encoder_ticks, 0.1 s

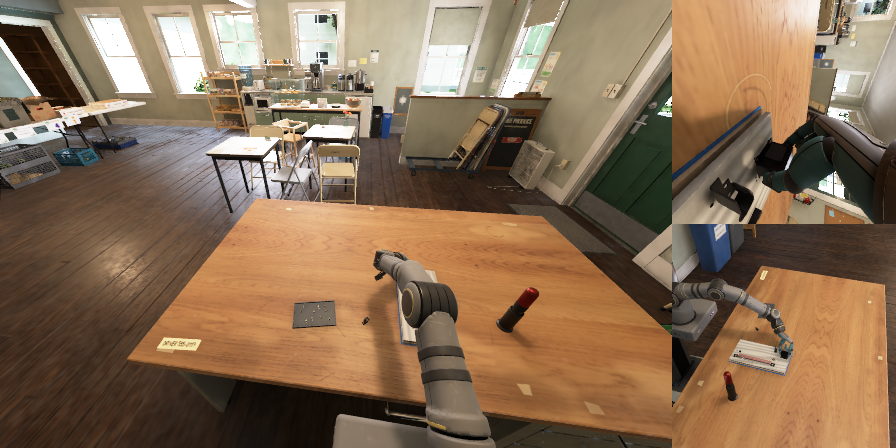R joints -4 67 10 59 95 -47 -131, 683 -47 41, -1 -72 -70, 100 -1 -1, 21, tips 12 16 104, 12 61 105, 5 37 53. Torso joints 505. Base. Camera 27 170 732, 80 11 -60, 13 -99 0
2007,2816,2157,2715,3134,1515,558,21,12,16,104,12,61,105,5,37,53,505,0,0,2048

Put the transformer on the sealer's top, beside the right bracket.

2006,2820,2156,2711,3134,1515,559,6,13,36,100,15,41,99,6,37,53,505,0,0,2048
